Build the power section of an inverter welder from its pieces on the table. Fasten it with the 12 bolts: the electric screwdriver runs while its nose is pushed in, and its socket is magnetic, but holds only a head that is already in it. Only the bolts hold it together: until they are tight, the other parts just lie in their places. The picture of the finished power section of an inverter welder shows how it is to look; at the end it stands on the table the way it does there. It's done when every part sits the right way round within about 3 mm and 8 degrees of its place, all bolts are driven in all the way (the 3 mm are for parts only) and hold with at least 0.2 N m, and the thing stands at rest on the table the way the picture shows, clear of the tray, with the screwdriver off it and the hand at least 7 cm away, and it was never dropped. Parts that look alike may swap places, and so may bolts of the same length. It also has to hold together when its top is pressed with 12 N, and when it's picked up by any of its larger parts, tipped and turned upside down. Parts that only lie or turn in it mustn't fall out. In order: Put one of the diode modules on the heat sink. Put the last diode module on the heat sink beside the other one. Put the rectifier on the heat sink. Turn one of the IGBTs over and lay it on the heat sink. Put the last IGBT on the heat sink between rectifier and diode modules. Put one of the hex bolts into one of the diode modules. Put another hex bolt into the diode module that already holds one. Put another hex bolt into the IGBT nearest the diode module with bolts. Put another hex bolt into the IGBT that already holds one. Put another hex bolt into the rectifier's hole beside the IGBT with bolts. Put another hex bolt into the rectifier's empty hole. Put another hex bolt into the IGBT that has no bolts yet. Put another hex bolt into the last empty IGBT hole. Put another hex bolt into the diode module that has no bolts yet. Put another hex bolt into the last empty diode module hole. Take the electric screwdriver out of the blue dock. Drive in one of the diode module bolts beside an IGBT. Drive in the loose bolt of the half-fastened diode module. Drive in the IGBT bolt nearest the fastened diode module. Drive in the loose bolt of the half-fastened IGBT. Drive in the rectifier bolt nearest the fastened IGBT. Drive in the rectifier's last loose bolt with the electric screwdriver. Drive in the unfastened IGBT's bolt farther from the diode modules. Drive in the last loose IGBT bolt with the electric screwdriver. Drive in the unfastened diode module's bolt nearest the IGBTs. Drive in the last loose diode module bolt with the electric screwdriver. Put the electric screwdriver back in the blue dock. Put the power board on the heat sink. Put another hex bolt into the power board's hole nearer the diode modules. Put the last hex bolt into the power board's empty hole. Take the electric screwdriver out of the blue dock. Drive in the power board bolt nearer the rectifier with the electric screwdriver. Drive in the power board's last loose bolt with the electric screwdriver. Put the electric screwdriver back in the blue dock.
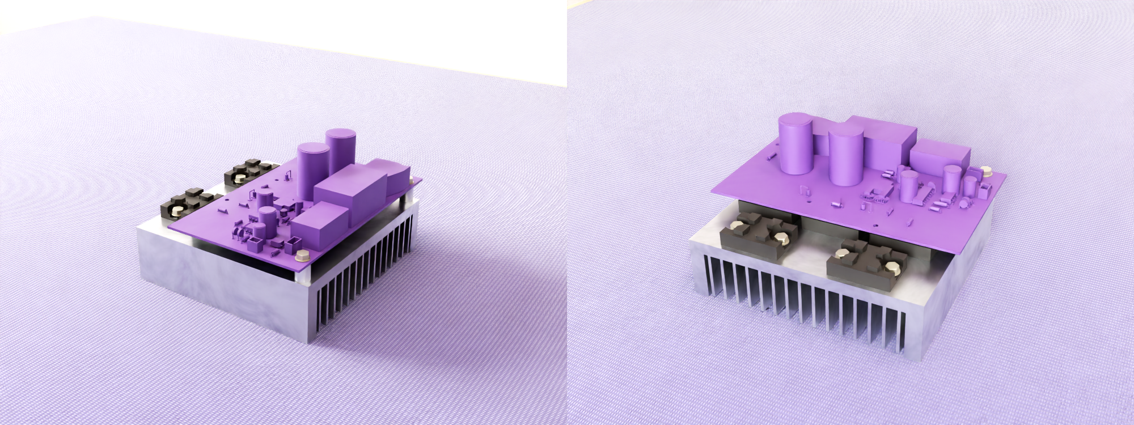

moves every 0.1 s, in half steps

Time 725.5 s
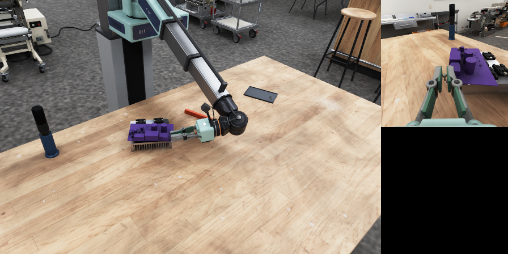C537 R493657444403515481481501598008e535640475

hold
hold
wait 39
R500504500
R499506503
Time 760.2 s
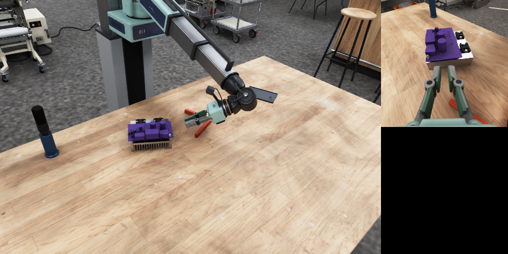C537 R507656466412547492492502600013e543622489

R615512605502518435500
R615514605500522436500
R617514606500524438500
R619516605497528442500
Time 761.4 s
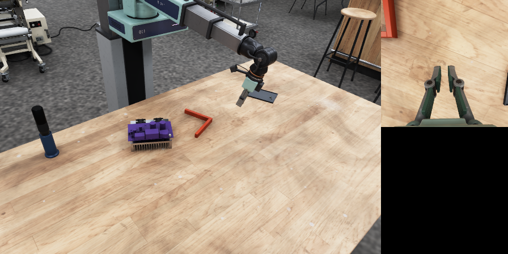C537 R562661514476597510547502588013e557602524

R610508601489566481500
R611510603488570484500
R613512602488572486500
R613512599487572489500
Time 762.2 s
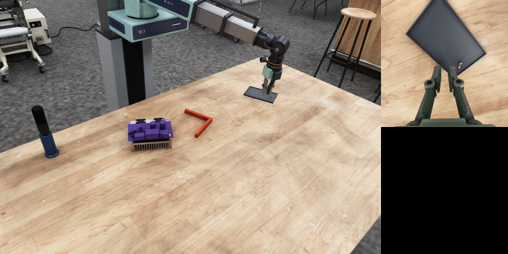C537 R596665544497600505594501533013e577603553

R541524536494526497500
R521520520497514499500
hold
hold
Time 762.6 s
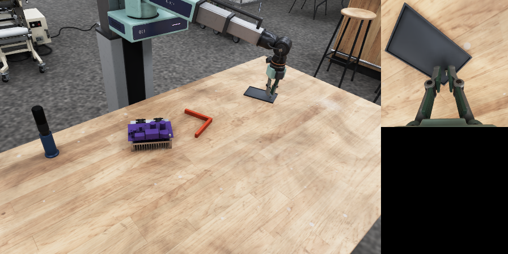C537 R601668549499600502598501522013e581606558

hold
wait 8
R500500500502500499500
R503502501503498498500
R504504502
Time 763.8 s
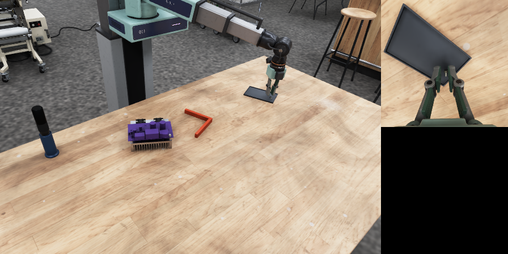C537 R602668549499600503598500522013e581606558

R504506502
R501506502
R500508500
R500508500
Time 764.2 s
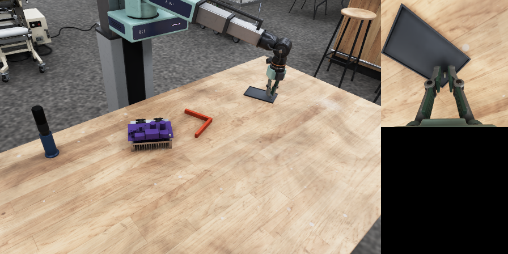C537 R602669550500600504597499523013e581607558

R500510500
R500510500
R500512500
R500512500
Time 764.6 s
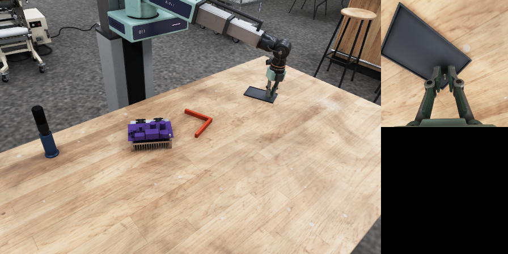C537 R602670550500600504597499523013e581608557

hold
R500506500
R500504500
R500506500
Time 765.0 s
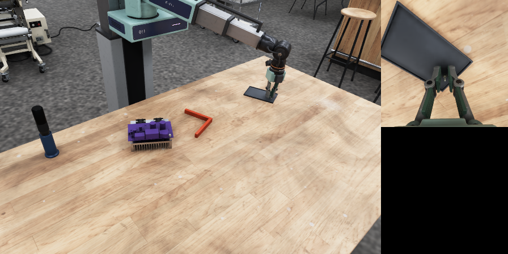C537 R602672550500600504597500523013e581610557

R500506500
R500508500
R500500500
hold
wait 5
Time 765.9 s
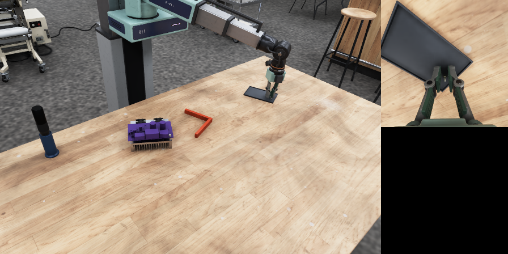C537 R602672550500600504597500523013e581610558

hold
hold
hold
R500498500
hold
hold
R500498500
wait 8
R500500500500500500487
hold
hold
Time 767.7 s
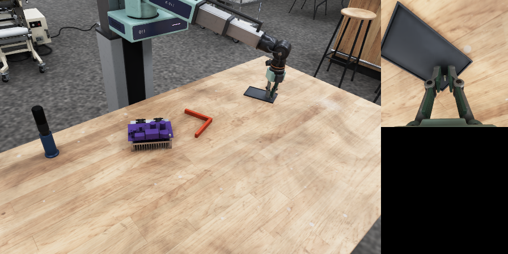C537 R602671550500600504597499523012e581609558

hold
hold
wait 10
R500498500
R502486499
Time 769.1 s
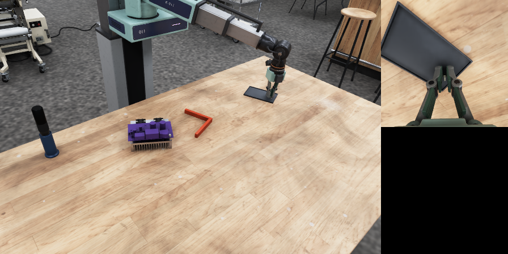C537 R602671550500600504597499523008e581609558

R503470501
R502442503
R502418503
R501398502
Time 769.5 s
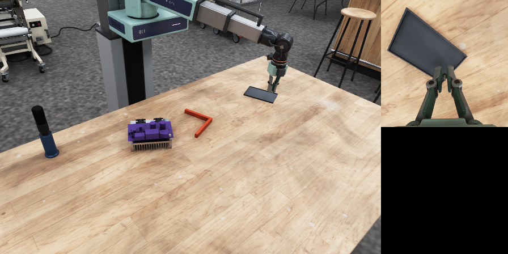C537 R602662550500600504597499523008e581603558

R499388498
R497388499
R496396500
R497418499
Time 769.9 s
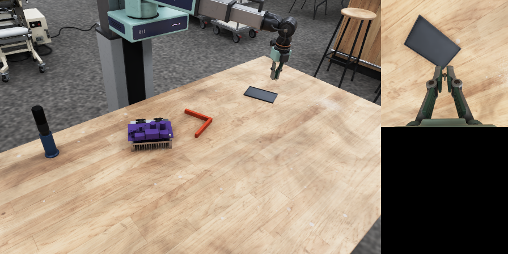C537 R602645550500600504597499523008e580588558

R499440498
R501466497
hold
R500494500
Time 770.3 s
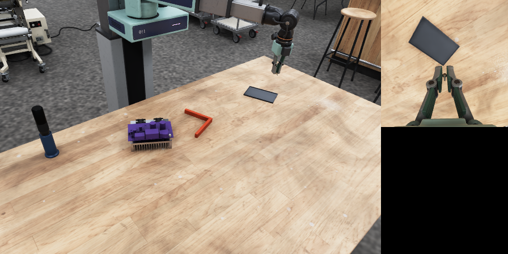C537 R602639550500600504597500523008e580581558

hold
hold
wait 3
B501498500
B501493500
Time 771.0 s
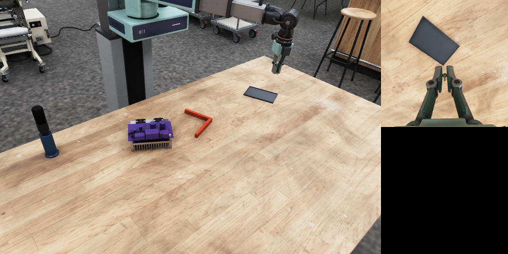C537 R602639549499600504597500523008e580581557

B500488500
B500484500
B500479500
B500474500
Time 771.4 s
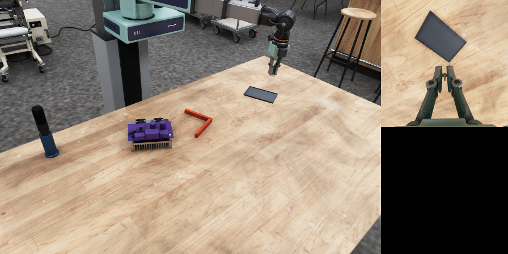C537 R597639545499600504597500523008e575581553

B501470500
B501466500
B500461500
B500457500
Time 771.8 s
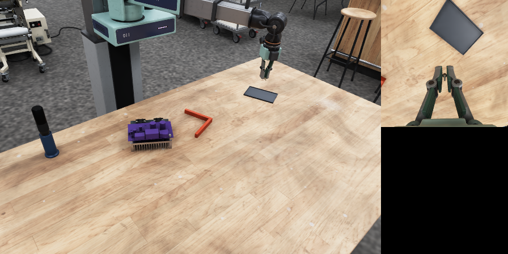C537 R584639534499600504597500523008e564581544

B501453500
B501450500
B501447500
B501443500
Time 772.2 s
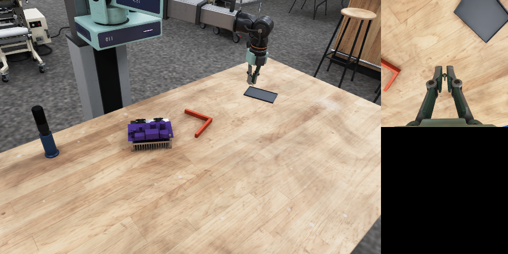C537 R567639520500600504597500523008e548581530

B501440499
B501437499
B501435500
B501432500
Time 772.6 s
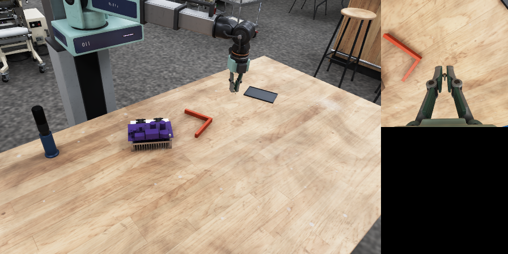C537 R546639501500600504597499522008e527581512

B501430500
B501429500
B501428500
B501426500
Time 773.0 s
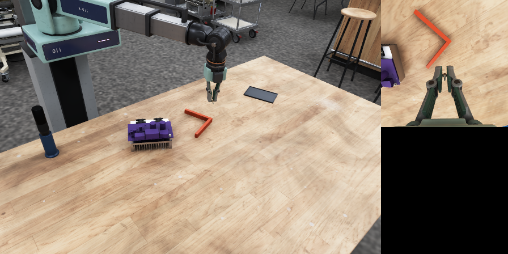C537 R523639481500600504597500522008e504581492

B501425500
B501424500
B501424500
B502425500
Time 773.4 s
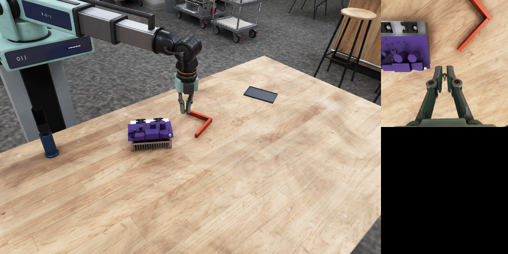C537 R497639459500600504597499522008e479581470

B502425499
B501426499
B501427500
B501428500
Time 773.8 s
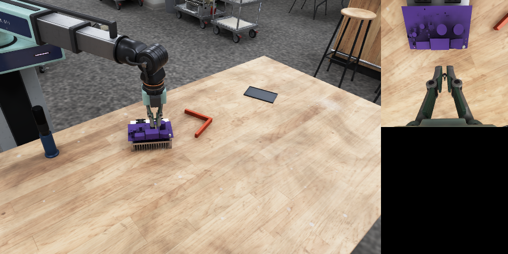C537 R473639438500600504597499522008e454581449

B501429500
B501431500
B501433500
B501436500
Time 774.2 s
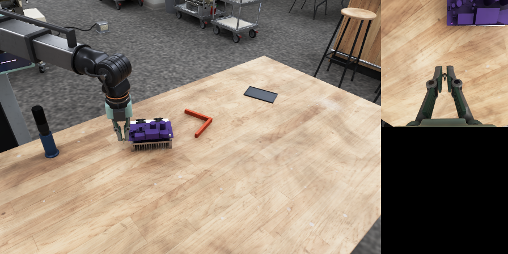C537 R451639419500600504597499522008e431581429

B501439500
B501442500
B501444500
B501448500
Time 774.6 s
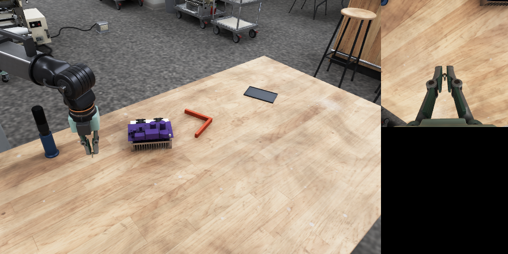C537 R432639402500600504597499522008e412581412

B501452500
B501456500
B501459500
B501463500
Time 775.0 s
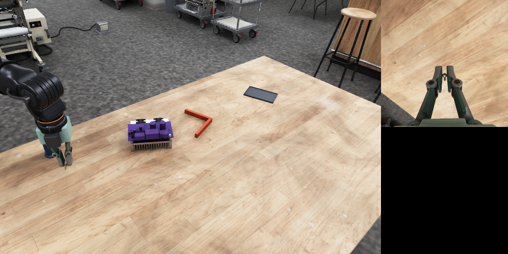C537 R419639391500600504597499522008e397581400

B500468500
B500472500
B501477500
B501481499
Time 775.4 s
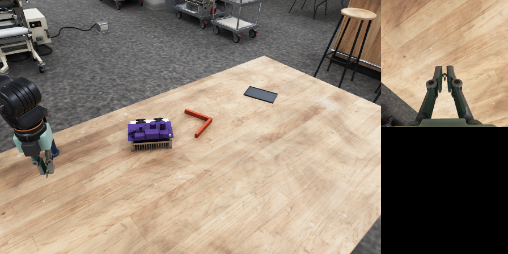C537 R409639382500600504598499522008e388581391

B500486499
B500491500
B500496501
hold
